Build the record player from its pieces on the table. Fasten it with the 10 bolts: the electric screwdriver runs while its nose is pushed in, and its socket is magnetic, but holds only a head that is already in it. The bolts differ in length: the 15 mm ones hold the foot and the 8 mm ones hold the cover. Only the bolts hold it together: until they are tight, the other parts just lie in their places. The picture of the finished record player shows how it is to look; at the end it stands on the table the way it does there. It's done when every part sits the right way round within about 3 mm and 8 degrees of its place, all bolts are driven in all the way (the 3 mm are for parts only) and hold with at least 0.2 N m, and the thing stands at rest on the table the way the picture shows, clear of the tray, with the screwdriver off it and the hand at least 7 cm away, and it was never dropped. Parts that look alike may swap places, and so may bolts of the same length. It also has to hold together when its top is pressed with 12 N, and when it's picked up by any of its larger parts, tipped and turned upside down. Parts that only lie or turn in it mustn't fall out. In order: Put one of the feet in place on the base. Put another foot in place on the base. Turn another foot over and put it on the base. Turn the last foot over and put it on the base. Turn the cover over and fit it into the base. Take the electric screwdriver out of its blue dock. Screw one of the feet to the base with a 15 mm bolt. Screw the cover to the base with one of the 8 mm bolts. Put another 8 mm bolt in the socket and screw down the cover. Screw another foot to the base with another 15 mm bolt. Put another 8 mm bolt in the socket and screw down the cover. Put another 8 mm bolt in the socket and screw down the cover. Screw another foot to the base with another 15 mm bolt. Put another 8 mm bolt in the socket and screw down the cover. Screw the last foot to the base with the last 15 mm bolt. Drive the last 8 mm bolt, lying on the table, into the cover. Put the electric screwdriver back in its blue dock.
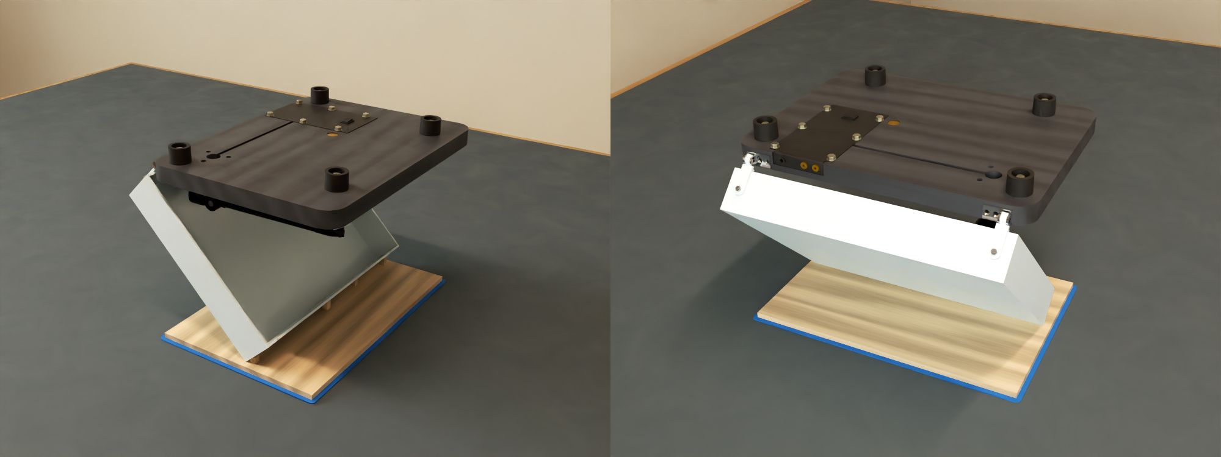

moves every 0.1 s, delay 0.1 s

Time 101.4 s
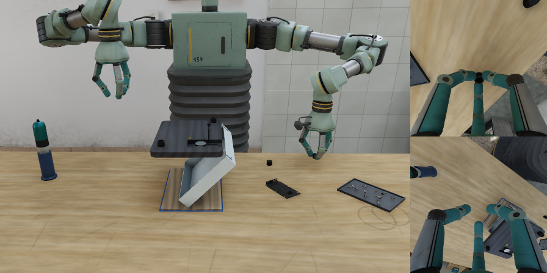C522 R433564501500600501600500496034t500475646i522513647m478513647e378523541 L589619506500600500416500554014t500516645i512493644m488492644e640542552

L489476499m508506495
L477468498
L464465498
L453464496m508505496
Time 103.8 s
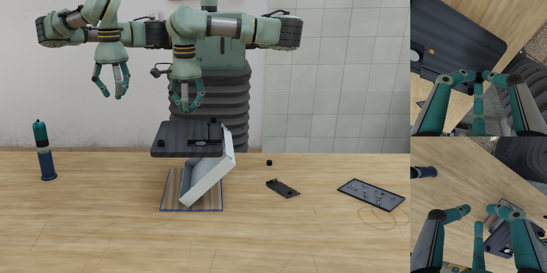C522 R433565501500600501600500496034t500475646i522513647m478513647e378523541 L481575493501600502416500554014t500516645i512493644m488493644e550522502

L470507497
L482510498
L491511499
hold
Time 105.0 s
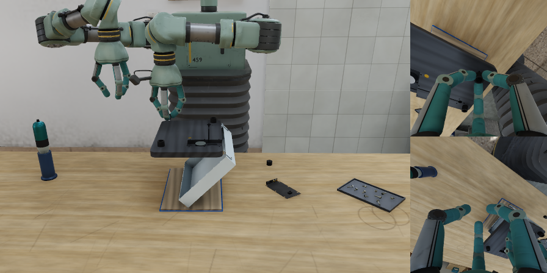C522 R433565501500600501600500496034t500475646i522513647m478513647e378523541 L472579492501600502416500554013t500516645i512493644m488493644e541524503

Lt500494498i493504497
hold
L501502501
L502507501
L502510502
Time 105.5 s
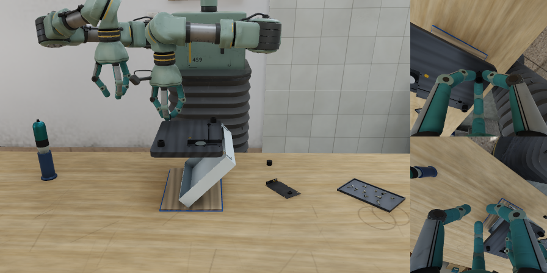C522 R433565501500600501600500496034t500475646i522513647m478513647e378523541 L472580492501600502416500554014t500516645i513493644m488493644e541525503

L501510502
L501507502e498511500
L501505501
L501503501t500493497
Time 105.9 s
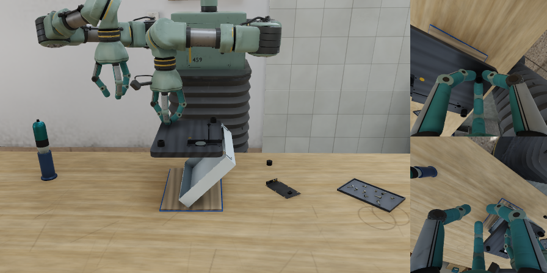C522 R433565501500600501600500496034t500475646i522513647m478513647e378524541 L472583492501600502416500554014t500516645i513493644m488493644e541528503

Lt500494497m507505496
Lt500496498i495503497m505504497
Lt500497498i496502498m504503498
L501499501t500498499i498501499m502501499
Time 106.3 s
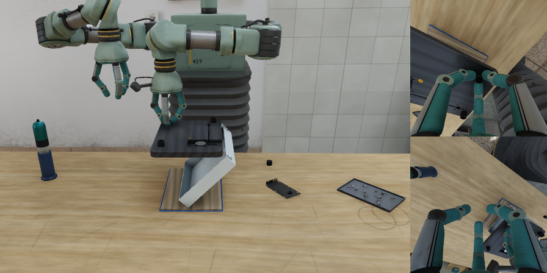C522 R433564501500600501600500496034t500475646i522513647m478513647e378524541 L472584492501600502416500554014t500516645i512493644m488493644e541529503

L501498501t500501500i501500500m500499500
Lt500502500i502499500m499499500
L501497501t500501500i501500500m500500499
L501496502t500501500i501499500m499500500
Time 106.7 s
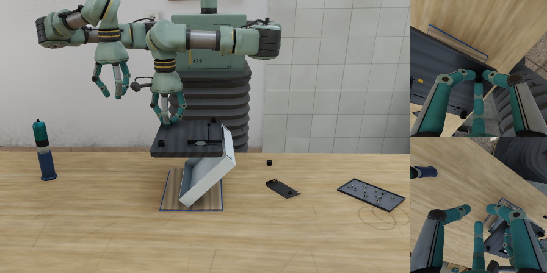C522 R433565501500600501600500496034t500475646i522513647m478513647e378524541 L472584492501600502416500554017t500518645i514493644m487492644e541529503

L501494502t500504500i503498500m497498500
hold
Lt500504501i504497501m496498501
Lt500503501i504497502m496498502
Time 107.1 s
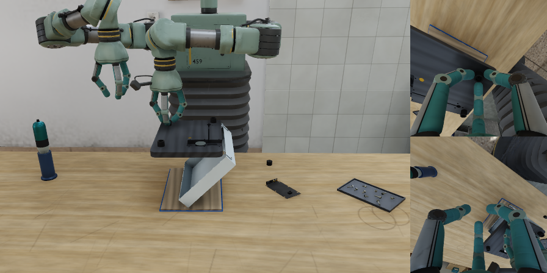C522 R433565501500600501600500496034t500475646i522513647m478513647e378524541 L472583492501600502416500554023t500521645i517491644m484490644e541528503

Li504497502m496498502
Lt500502501m496498502
hold
Li501499500
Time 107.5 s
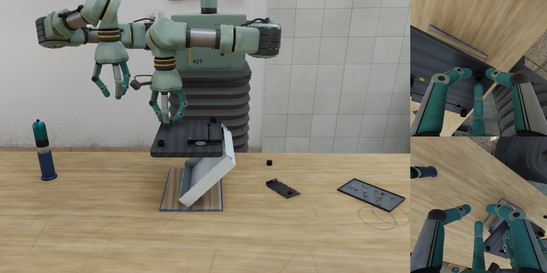C522 R433565501500600501600500496034t500475646i522513647m478513647e378524541 L472583492501600502416500554033t500525647i521488646m479488647e541528503

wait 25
L501498501
L501493501
L501485501
L501479501
L501478501
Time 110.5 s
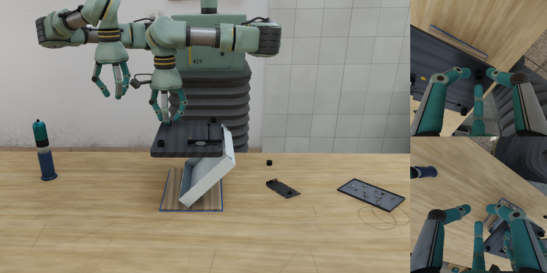C522 R433565501500600501600500496034t500475646i522513647m478513647e378524541 L472580492501600502416500554033t500525647i521487646m479488647e541525503

L501483502
hold
hold
hold
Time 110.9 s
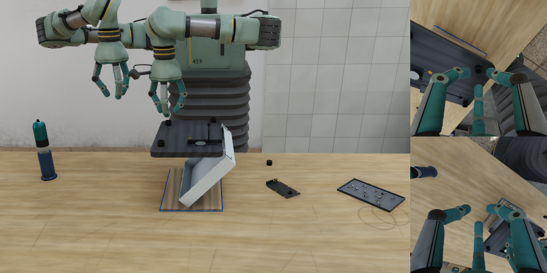C522 R433565501500600501600500496034t500475646i522513647m478513647e378524541 L472575492501600502416500554033t500525647i521487646m479488647e541522504

hold
hold
B500502500
B500510500
L502498501 B500525500
